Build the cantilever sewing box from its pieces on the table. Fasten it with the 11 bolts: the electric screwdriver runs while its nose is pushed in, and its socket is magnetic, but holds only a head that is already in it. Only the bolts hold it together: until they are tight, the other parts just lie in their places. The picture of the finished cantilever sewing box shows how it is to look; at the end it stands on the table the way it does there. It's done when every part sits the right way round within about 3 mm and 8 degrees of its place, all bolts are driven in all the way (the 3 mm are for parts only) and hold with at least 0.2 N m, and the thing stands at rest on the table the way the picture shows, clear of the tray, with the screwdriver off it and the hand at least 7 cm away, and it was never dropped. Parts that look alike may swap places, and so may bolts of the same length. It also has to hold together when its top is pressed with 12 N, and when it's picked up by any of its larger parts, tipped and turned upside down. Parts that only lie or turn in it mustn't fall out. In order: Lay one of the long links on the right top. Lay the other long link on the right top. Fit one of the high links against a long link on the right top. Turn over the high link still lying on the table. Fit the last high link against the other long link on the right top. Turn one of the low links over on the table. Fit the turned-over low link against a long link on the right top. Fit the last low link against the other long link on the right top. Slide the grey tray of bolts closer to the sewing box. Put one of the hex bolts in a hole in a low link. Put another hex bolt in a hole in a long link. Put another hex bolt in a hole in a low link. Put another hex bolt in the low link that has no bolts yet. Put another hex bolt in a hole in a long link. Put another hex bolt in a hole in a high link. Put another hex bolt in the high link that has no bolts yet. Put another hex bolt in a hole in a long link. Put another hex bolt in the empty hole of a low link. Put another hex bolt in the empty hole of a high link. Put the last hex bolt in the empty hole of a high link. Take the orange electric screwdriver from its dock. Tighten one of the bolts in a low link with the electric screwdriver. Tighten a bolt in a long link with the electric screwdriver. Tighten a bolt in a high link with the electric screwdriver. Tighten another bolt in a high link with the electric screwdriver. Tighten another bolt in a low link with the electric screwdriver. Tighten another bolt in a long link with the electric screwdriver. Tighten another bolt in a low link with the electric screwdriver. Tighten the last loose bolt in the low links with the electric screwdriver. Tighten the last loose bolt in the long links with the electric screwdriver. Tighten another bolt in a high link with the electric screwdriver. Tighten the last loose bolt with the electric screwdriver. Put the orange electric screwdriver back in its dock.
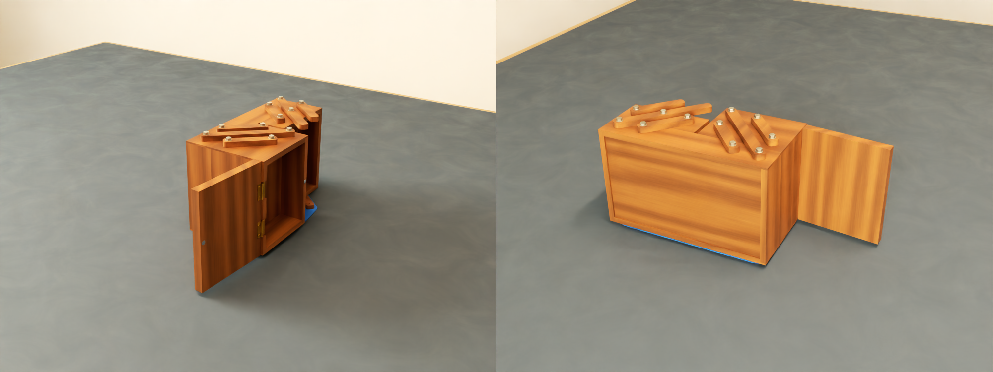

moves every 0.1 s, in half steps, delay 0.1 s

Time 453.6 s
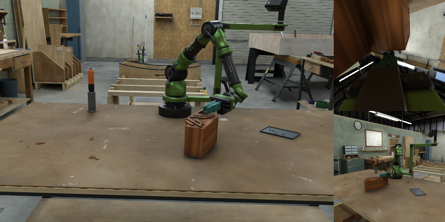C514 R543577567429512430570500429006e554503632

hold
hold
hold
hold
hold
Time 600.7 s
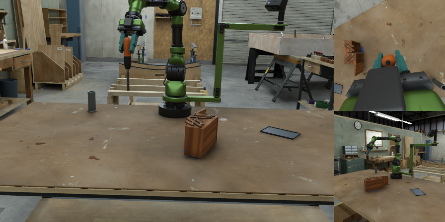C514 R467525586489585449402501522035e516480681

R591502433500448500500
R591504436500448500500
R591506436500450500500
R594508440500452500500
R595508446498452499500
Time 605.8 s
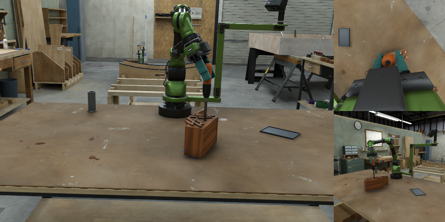C514 R543543548546585475452500412035e520488639

hold
hold
hold
hold
hold
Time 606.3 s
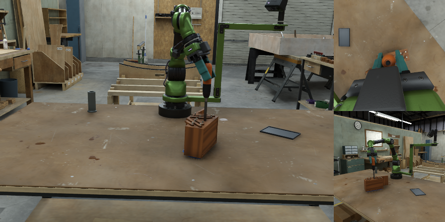C514 R544543547546585476452501412035e520488639

hold
hold
hold
hold
hold
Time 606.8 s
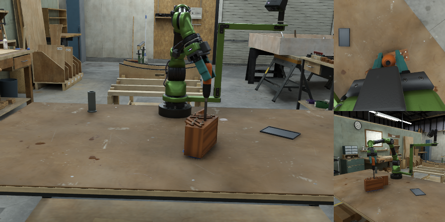C514 R543543547546585476452501412035e520488639

hold
hold
hold
hold
hold
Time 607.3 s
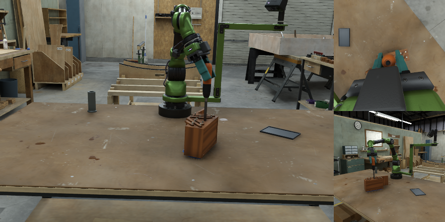C514 R543543547546585476452501412035e520488639

hold
hold
hold
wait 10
R499492502
R499484502
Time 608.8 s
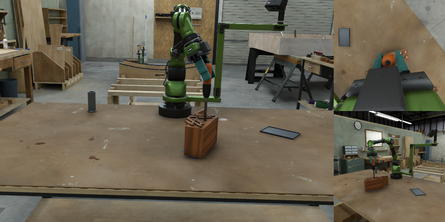C514 R543543547546585476452501412035e520488639

R500478500
R501476498
R498472492
R496470481498500499500
R492478466
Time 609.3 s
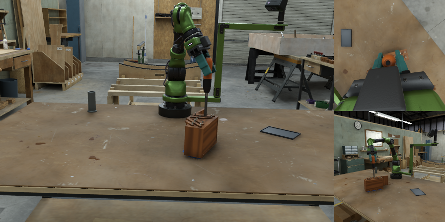C514 R543537546546585476452501412035e519489637

R490488450498500499500
R491496448498500499500
R493498457
R495500475498500499500
R500504490
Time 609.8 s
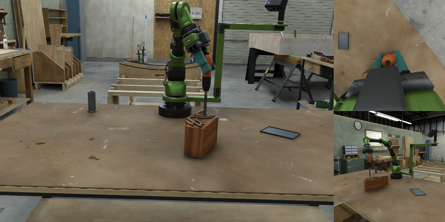C514 R541535536546585475452500412035e519495627

hold
hold
hold
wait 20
R494502501
R488508504
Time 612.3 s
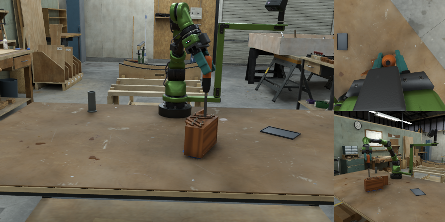C514 R541536534547585474452500412035e519496626

R488512504
R493512503
R498510499
R500508500
R500506500
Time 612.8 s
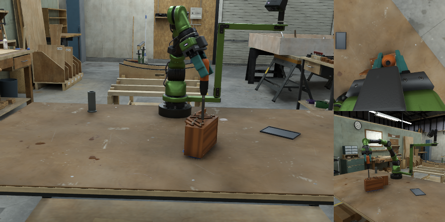C514 R539539535547585474452500412035e518495627

R500504500
hold
R501502503
hold
R502502501
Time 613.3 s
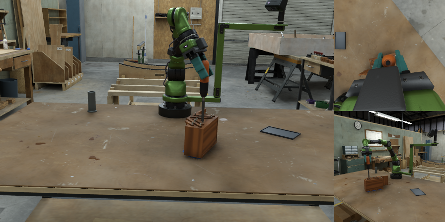C514 R539540535547585474452500412035e518495627

R502502501
R502504501
hold
hold
hold
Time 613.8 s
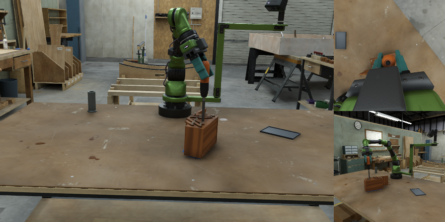C514 R540540536547585475452500412035e518495627

hold
hold
hold
hold
hold
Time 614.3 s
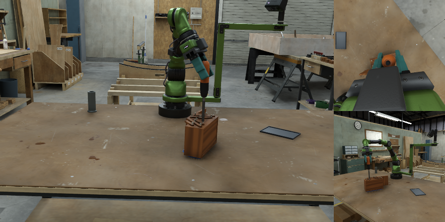C514 R540540536547585475452501412035e518495627

hold
R498500499
R498500496
hold
R502500497
